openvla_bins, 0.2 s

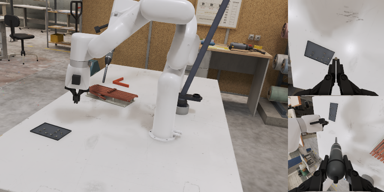R -168 -264 1350, -14 93 -34, 2 35 94, 35. L -299 6 1162, -17 91 38, 98 13 11, 2. Camera 593, 10 -93 -35

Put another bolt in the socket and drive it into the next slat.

128 128 128 128 128 128 57 158 118 147 149 131 133 0
